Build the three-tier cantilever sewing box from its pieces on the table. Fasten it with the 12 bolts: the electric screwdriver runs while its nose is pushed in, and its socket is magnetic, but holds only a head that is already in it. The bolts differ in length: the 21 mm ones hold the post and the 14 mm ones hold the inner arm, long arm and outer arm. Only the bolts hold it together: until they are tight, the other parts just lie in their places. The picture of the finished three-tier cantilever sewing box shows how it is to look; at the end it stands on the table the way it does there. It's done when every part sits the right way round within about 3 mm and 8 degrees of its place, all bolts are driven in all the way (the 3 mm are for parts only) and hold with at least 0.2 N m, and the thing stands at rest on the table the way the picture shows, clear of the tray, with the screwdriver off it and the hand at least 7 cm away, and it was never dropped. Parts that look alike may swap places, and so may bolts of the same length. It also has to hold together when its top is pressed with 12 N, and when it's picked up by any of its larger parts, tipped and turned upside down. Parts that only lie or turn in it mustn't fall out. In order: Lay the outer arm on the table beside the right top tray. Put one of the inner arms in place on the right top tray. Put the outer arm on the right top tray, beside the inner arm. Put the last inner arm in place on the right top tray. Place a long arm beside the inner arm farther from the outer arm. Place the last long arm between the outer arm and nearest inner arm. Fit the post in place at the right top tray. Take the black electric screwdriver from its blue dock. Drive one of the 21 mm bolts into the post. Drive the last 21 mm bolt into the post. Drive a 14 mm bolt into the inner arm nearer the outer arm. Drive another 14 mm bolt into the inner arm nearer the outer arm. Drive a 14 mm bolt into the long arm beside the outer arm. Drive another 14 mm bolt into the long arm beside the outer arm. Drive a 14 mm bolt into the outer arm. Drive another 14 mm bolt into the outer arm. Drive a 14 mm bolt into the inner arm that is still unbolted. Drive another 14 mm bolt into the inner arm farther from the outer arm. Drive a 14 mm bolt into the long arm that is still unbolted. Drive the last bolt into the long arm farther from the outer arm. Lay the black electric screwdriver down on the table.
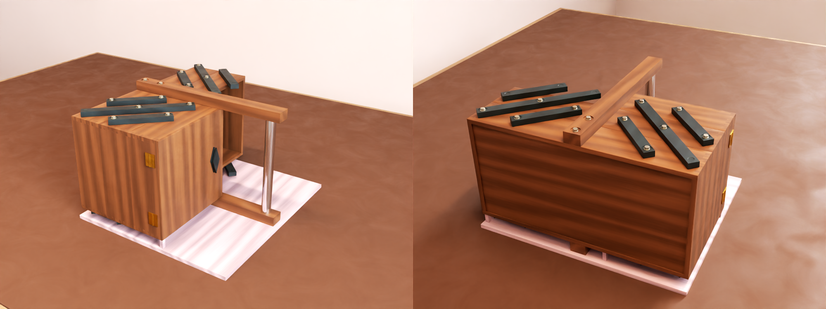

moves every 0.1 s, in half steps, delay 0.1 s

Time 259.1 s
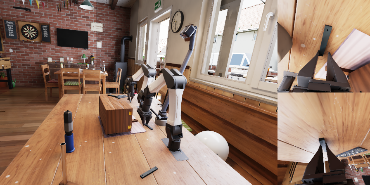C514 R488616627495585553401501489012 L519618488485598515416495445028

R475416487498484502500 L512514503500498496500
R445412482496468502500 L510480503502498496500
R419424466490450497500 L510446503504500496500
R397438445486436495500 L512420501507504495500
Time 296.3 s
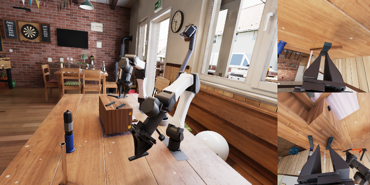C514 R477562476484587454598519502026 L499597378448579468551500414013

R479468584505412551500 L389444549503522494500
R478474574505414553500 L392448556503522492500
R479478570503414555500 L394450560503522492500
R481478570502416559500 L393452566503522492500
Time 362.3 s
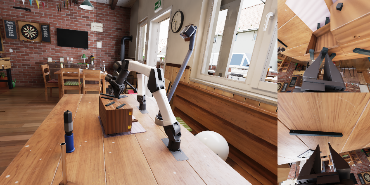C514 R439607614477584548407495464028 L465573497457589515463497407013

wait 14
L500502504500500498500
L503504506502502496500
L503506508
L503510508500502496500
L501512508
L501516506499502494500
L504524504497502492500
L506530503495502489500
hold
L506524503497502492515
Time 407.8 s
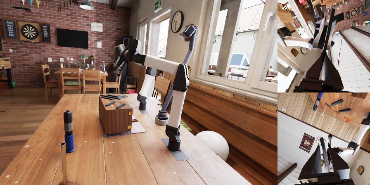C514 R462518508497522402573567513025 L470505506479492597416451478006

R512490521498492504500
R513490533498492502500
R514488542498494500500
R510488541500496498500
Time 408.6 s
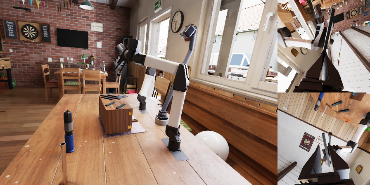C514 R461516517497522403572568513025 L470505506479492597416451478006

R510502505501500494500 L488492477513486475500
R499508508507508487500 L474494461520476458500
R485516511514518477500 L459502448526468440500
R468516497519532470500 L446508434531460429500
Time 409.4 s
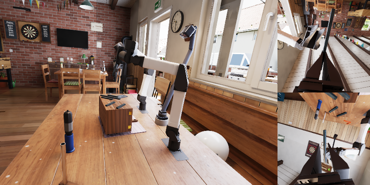C514 R459520512488535407586551508025 L458510494452492588412500452006

R440500438494570459500 L423546428552454419500
R442498434486570462500 L425538426556454423500
R449494431480566464500 L425534424558454427500
R453496429477554472500 L425538422559454432500
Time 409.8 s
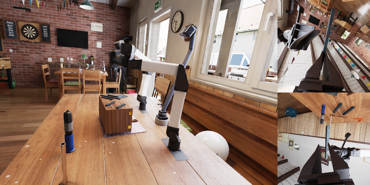C514 R455520503472537411592536486025 L449516485434495575429538440006

R457502429480542478500 L427542424561454436500
R460510438485528486500 L433546429556458443500
R465518444491516491500 L440546438549464453500
R470520455 L449538449540470462500
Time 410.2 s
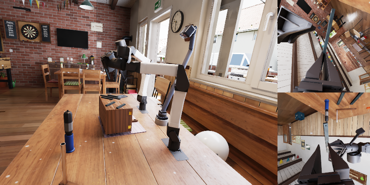C514 R452520494463533413592527471025 L442520475421498561454567442006

R478520464498504498500 L458530460531476473500
R483516472 L467524469522482480500
L472522477516486485500
L478522482511490489500
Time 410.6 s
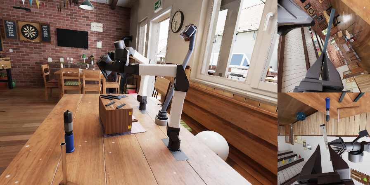C514 R450521491462532414591527470025 L439522470416500554466577447006

hold
hold
hold
hold
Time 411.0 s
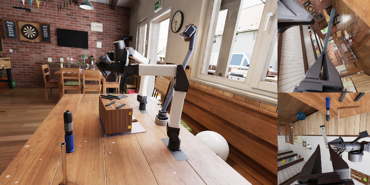C514 R450521491461532413591527469025 L438522470415500553468579448006

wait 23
R490514483
R484516474498504498500
R478518462498506498500
R475522449496506498500
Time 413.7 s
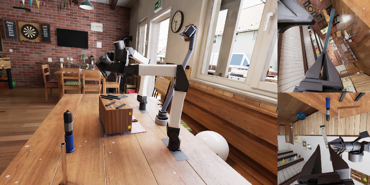C514 R449521490461532414591527469025 L438522470415500553468579448006

R474524443
R474524443496506500500
R475514445494504501500
R479496450491504505500
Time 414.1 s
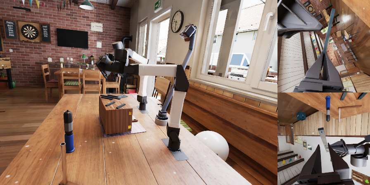C514 R447524483461532414591527468025 L438522470415500553468579448006

R480486454489504505500
R484486458
R485484466
R488482475
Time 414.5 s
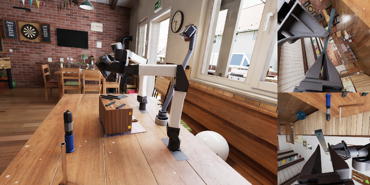C514 R445525478460531414591527468025 L438522470415500553468579448006

R492480483491502505500
hold
hold
hold
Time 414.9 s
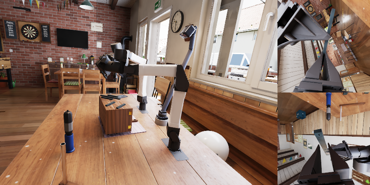C514 R445524478459529413590527467025 L438522470415500553468579448006

R497486490
hold
R499488490496500502500
R502492496496494502500
R504494502498486502500
R504496504
R504496504500488502500
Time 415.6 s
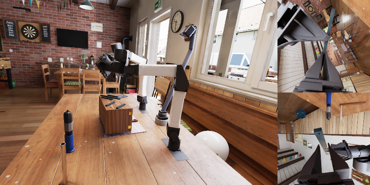C514 R445524478461528413591527468025 L438522470415500553468579448006

hold
R502498502
hold
hold
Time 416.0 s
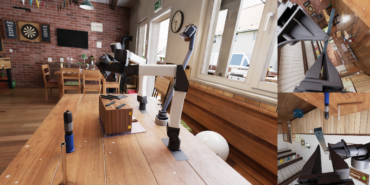C514 R445524478463528411592527471025 L438522470415500553468579448006

hold
hold
R500498502500498502474
hold
hold
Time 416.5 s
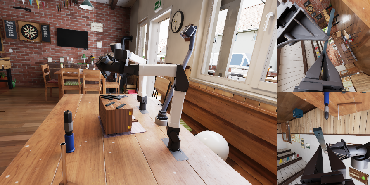C514 R445524478463528411592527470013 L438522470415500553468579448006

hold
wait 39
L485520492502496496520
hold
hold
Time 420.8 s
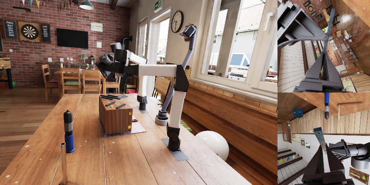C514 R445524478463528411592527470012 L438522470415500553468579448020

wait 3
L489520493
L511508491502500498500
L537496488502504500500
L560500480502506496500
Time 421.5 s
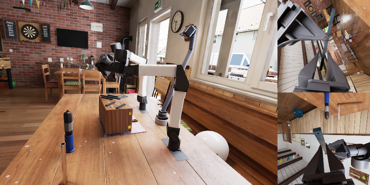C514 R445524478463528411592527470012 L438522470415500553468580449026

R502502502502498500500 L579502472505508492500
R506516497507502491500 L592510465510510481500
R513534491512508477500 L596532461515510467500
R528562483524514464500 L593566459523510446500
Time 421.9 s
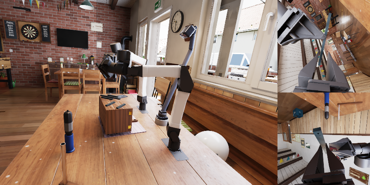C514 R445524478463528411592527471012 L446523465416501554469581450026

R541588474535516453500 L587598458531508429500
R560610468544518446500 L584612460538506417500
R571626471552518445500 L586612462545504412500
R577634478558520447500 L588602463549500410500
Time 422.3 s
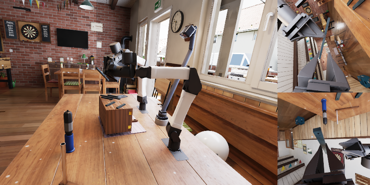C514 R450532472466543416594516470012 L455533458418515555489591459026

R580634484561520452500 L592586465553498413500
R582632486561518458500 L592576467555494415500
R584628488560516466500 L590570469557492415500
R576628487553512473500 L587570475559488413500
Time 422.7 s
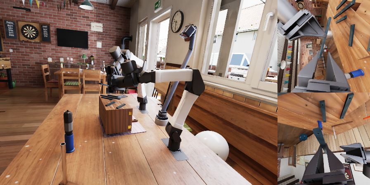C514 R461548466474567431595504468012 L465545451424532557524595478026

R566620486542508480500 L583570476563486414500
R547584495525506488500 L580568480565482414500
R526542503510506497500 L576562481567480414500
R511526507 L574556483569478416500
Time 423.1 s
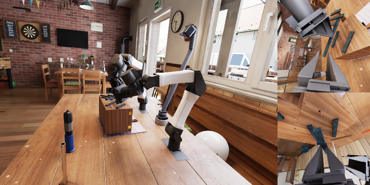C514 R471562464480581445595501468012 L473555446433543560556583504026

R502510504 L570548483568476418500
R500496500 L568544483568474422500
R500490500 L566542484568472424500
L561534488563474434500
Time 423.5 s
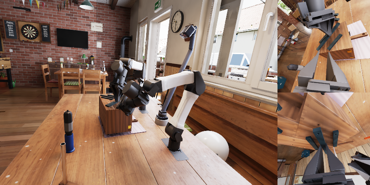C514 R472569465481584449594501467012 L480563441440549564578555531026

L555528491556476443500
L545518496547480454500
L536512500538484466500
L528506503531488473500
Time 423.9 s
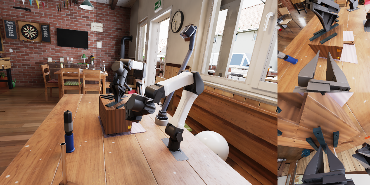C514 R471569465480583448594502467012 L486568438445549568583525550026

L522504502524492480500
L518502504520494486500
hold
hold
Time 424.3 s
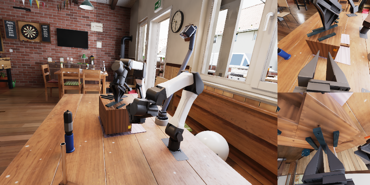C514 R471569465480583448594502467012 L489569438446548569583514554026

hold
hold
hold
hold
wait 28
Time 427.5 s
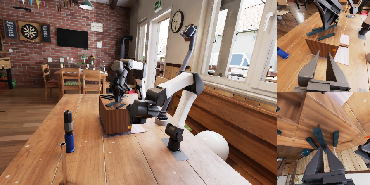C514 R471569465481583447594501467012 L489569438447548570583512555026

R502482500
R502496498498500500500
R503514492500498496500
R503520492503498494500
R503522492
R503522492505498494500
R503524490
R503528490
R503530490507498495500
R503532494507498495500
R504538496509498493500
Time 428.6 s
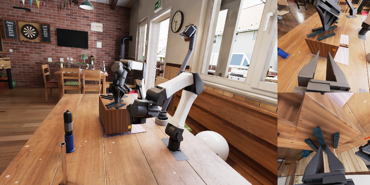C514 R472571464482584449594501467012 L489569438447548570583512555026

R504536498509498493500
R504532498509498495514
R506522499507498495500
R506510499502498496500
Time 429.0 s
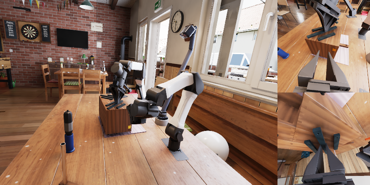C514 R471572464482584449594500467026 L489569438447548570583512555026

R506500499500498498500
R504498498
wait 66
R504500498500498498500
hold
hold
hold
hold
hold
hold
hold
hold
hold
hold
hold
hold
hold
hold
L502498500502500500518
L489508485481502510500
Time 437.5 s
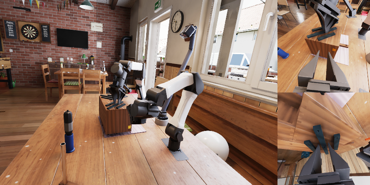C514 R471572464482584449595500467026 L489570438447548570583512555026

L475520465454506520500
L463526446429510531500
L449528429408514539500
L440524416397516544500
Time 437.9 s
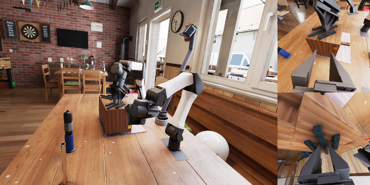C514 R471572464482584449595500467026 L488572436446554565583523551044

L437522409393518544500
L435522403392520539500
L434520397390520535500
L433518391388520531500
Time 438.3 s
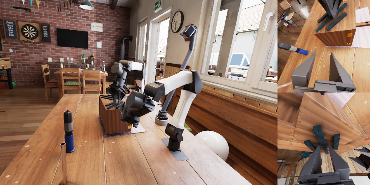C514 R471572464482584449595500467026 L481574426439566544579555528044

L433514389389520527500
L433508383389520523500
L434504379390518519500
L432500373388518515500
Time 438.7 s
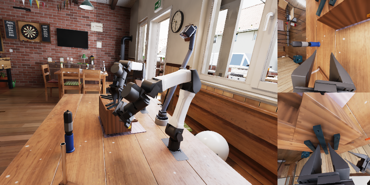C514 R471572464482584449595500467026 L473576414434573518573568493044

L433494369388518511500
L433490367389516505500
L431484364392514499500
L431480362392512495500
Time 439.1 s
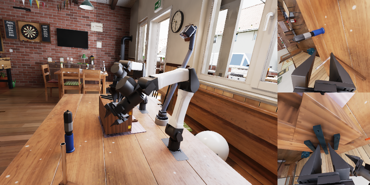C514 R471572464482584449595500467026 L466577399431572491568560459044

L433476363393510489500
L436472361395508485500
L440470361399504482500
L439468363405500482500
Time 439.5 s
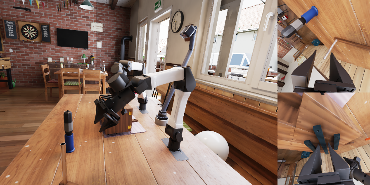C514 R471572464482584449595500467026 L458576384433566465568534434044

L439470371415498483500
L441480388435496487500
L441490408454496493500
L442498432474500499500
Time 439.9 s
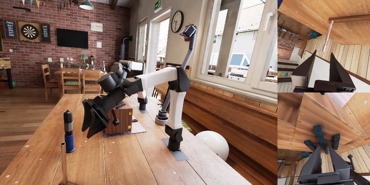C514 R471572464482584449595500467026 L451575369438556445569505428044

L446502452485502505500
L455502465
L465500470495502506500
hold
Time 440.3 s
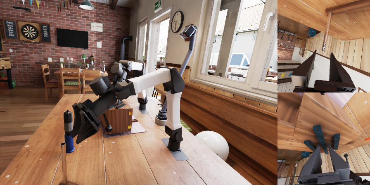C514 R471572464482584449595500467026 L445577363439554442569499427044

hold
hold
hold
hold
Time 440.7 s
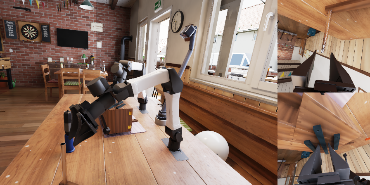C514 R471572464482584449595500467026 L444578362439553441569499428044

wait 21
L478498484
L470506477
L461514470
L457522464
L459522464496502504500
